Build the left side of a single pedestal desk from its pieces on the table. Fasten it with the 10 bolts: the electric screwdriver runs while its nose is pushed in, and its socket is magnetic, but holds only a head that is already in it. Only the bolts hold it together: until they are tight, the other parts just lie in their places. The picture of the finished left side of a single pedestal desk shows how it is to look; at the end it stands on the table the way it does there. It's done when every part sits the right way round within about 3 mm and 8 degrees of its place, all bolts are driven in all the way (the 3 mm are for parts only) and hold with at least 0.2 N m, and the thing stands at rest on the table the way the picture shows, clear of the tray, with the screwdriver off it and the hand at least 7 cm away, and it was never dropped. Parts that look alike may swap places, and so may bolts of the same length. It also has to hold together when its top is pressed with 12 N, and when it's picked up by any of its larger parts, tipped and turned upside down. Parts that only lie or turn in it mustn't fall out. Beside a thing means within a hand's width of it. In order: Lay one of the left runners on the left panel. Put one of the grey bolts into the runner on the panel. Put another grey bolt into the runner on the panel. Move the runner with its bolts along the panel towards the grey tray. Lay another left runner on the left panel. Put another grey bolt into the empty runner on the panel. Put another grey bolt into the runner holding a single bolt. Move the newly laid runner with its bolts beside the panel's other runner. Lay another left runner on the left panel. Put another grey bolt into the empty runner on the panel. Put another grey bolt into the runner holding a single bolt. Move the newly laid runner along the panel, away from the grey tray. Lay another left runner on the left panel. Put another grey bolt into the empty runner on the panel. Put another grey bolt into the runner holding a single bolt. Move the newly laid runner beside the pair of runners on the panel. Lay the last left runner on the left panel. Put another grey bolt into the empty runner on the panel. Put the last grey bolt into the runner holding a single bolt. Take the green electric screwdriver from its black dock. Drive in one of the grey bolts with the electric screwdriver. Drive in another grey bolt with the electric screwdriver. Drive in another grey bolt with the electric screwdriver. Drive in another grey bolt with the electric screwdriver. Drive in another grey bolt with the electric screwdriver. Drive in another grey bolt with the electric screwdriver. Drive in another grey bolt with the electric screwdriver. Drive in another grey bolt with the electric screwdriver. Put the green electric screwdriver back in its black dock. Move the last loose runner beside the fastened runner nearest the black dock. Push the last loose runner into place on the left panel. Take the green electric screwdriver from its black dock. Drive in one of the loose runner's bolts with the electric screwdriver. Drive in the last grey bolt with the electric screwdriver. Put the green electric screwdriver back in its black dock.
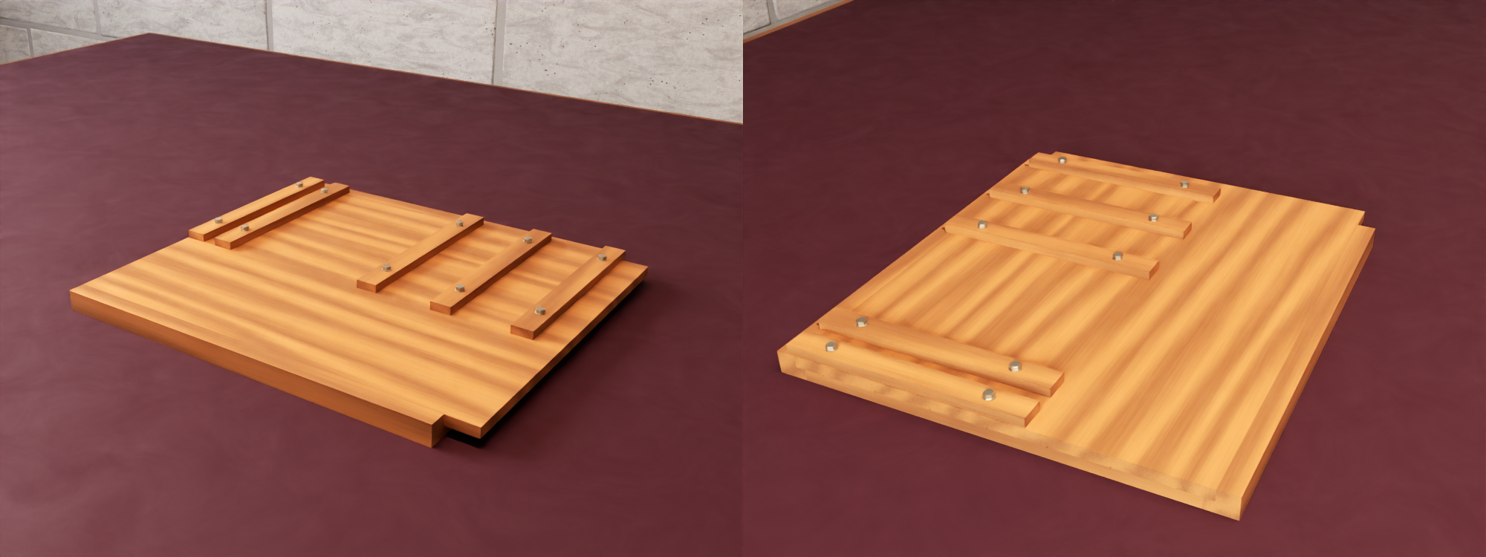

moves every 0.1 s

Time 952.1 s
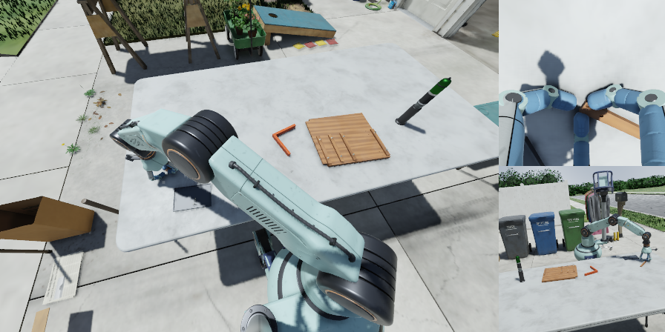C562 R407664326500600500553500585016t500485631i514507631m485508631e476564290 E486562

R500491500
R500482500
R501475500
R501468500
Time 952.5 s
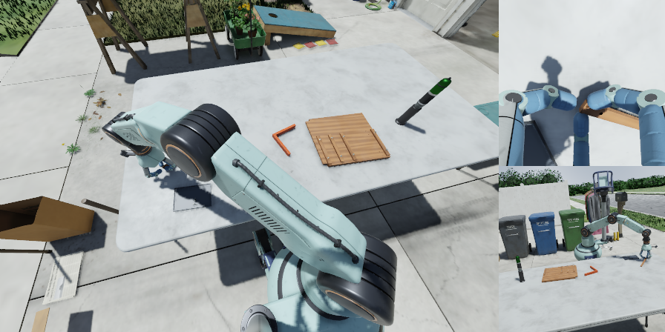C562 R407655326500600500553500585016t500485631i514507631m485508631e478560289 E486562

R501465499
R501463499
R501463500
R501463501
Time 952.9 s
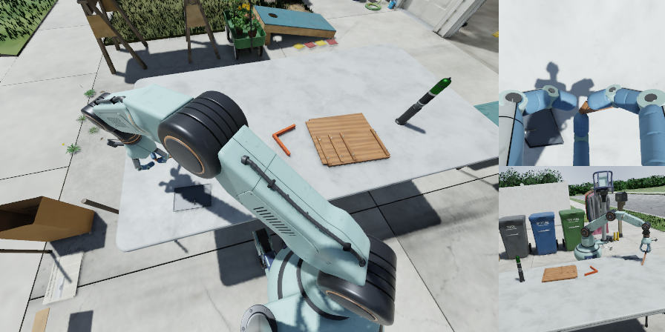C562 R407639326500600500553500585016t500485631i514507631m485508631e481553287 E486562

R502463502
R506464503
R511465505
R517469508499501501500
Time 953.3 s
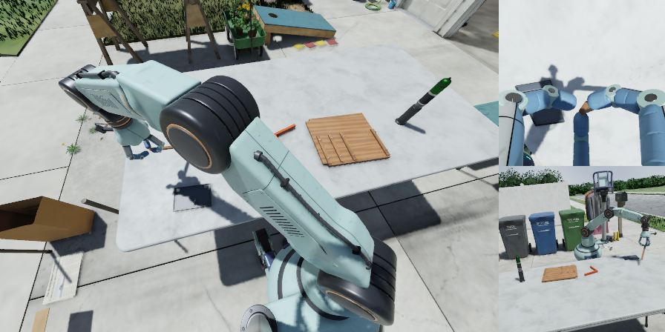C562 R411623328499600500553500585016t500485631i514507631m485508631e485546286 E486562

R522476510498502502500
R526483512497504503500
R530492515496506504500
R534498516494508505500
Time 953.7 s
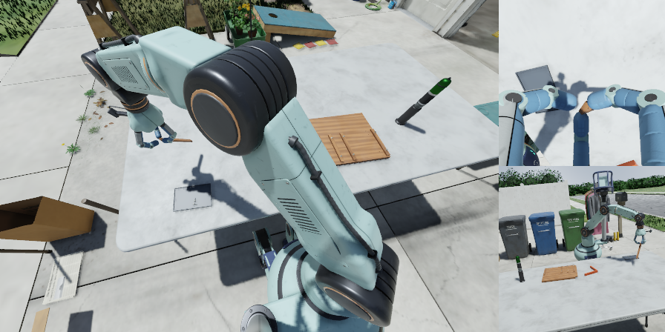C562 R423617334493600495559508580016t500485631i514507631m485508631e495537288 E486562

R535500516494508506500
R535500516494508506500
R535500517494508506500
R535500517494507506500
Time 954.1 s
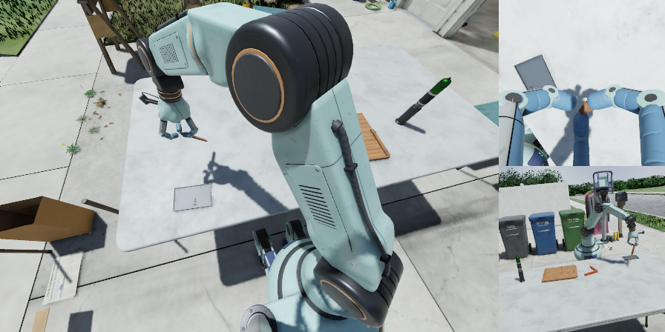C562 R438618341483598487567521571016t500485631i514507631m485508631e507530290 E486562

R535500516494507505500
R535500516493508505500
R535499517493508505500
R535500517493507505500
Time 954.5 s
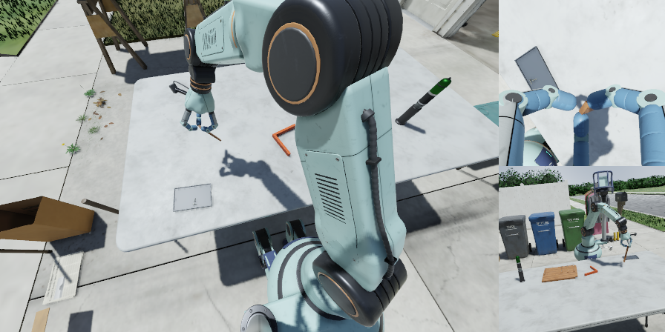C562 R454617348473594480572534560016t500485631i514507631m485508631e517527293 E486562

R535500517493507505500
R534500517494508505500
R534500516496509505500
R535500515498510505500t500501500i497499499m503499499
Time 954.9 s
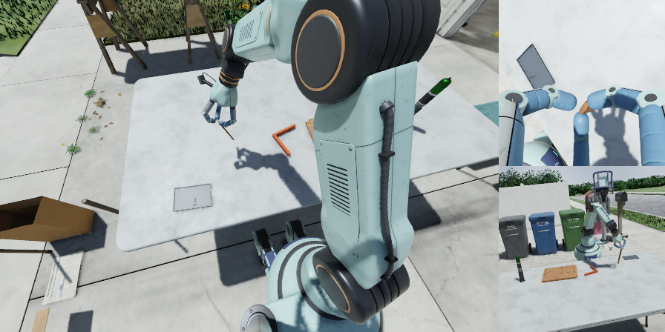C562 R469617355462590477576544547016t500485631i514507631m485508631e525527296 E486562

R535500515500510505500
R536501515500511505500
R535501515499511506500
R535501516499511506500
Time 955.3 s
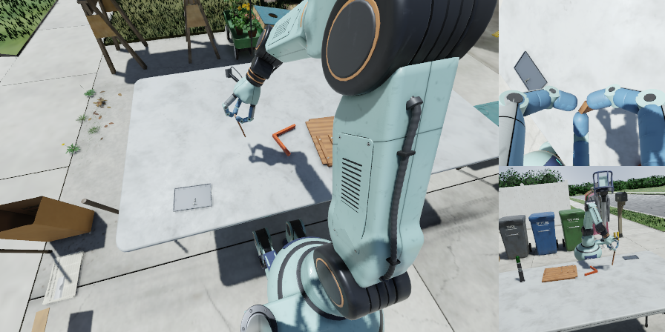C562 R484617362451586484579552534015t500486631i514507631m485507632e533524297 E486562

R535501516499510506500i497500499
R534501515499510506500
R535501515499511507500
R536501515498510507500
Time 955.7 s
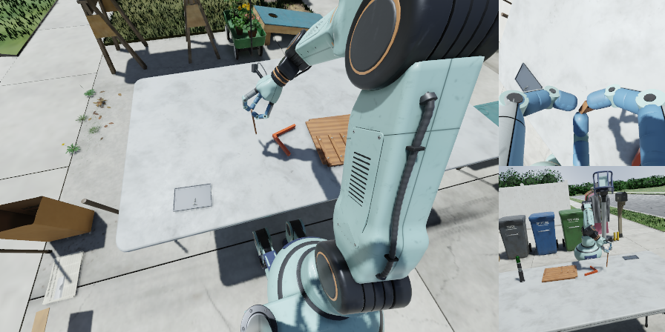C562 R499617369440580491577560520015t500486631i514507632m485507632e541525298 E486562

R536500516497510507500
R535500517497510507500
R534500516498510507500
R535500515499511506500
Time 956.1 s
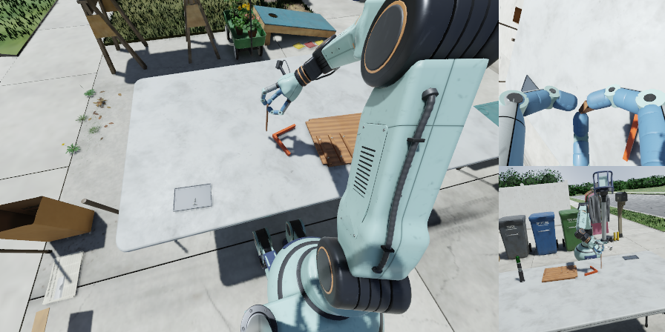C562 R515617376431572498572569505015t500486631i514507632m485507632e549528302 E486562

R535500514500512504500
R534500514501513503500
R535501515502514502500
R535501515503514502500
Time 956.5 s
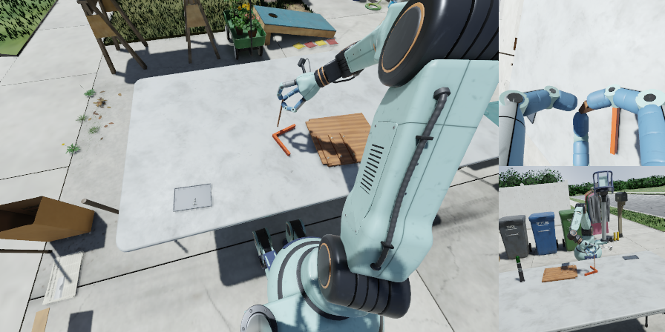C562 R530617383429569514569572493015t500486631i514507632m485507632e555528303 E486562

R534500515503514503500
R535500515502514504500
R534500514502513504500
R534500515503513505500
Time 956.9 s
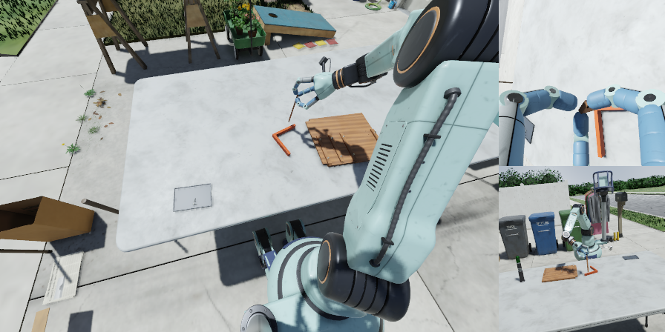C562 R545617390429564531561577482015t500486631i514507632m485507632e562530303 E486562

R534501515503513506500
R535501515503513506500
R535501514502512507500
R534500514502512507500
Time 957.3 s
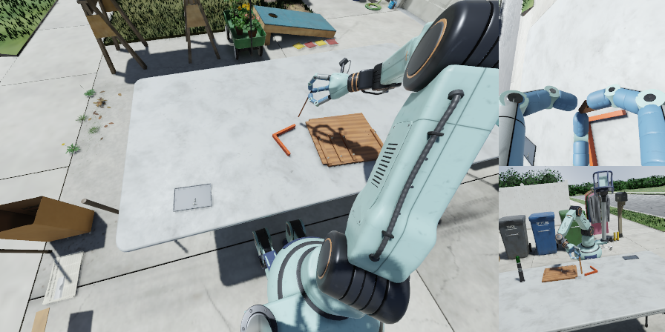C562 R561617397431555546549583474015t500486631i514507632m485507632e569533305 E486562

R534501515502513506500
R535500515502514504500
R534500515501515501500
R533500515500515499500
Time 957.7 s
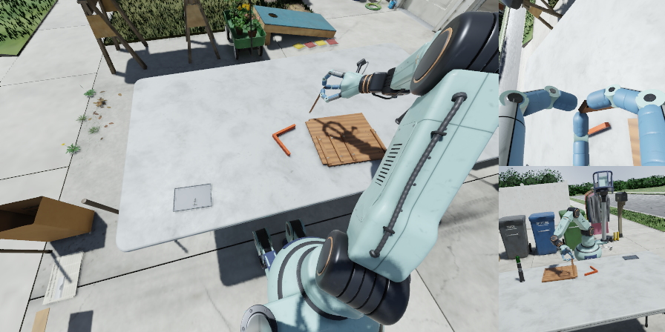C562 R576617404440552561539586466015t500486631i514507632m485507632e575536306 E486562

R533500514501516499500
R533500514501516500500
R533500515502516501500
R533500516503516501500
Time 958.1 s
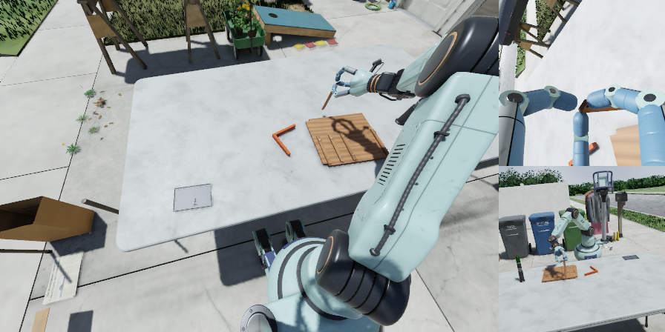C562 R592617411455550574529587460015t500486631i514507632m485507632e578537306 E486562

R532501515503515502500
R533501515504515502500
R533501515505515502500
R533500515506515503500
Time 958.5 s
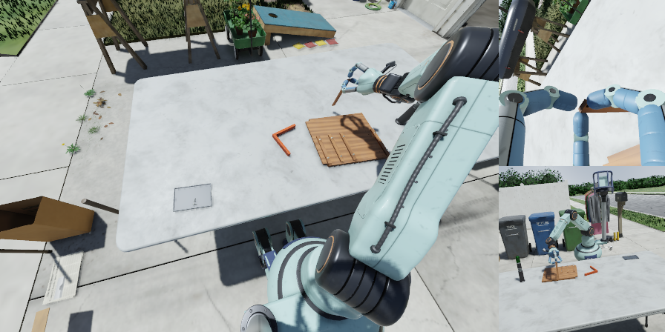C562 R607618418471544585517590460015t500486631i514507632m485507632e581541307 E486562

R533501515507514504500
R531504511507513504500
R524511502505510503500
R516515492503506501500
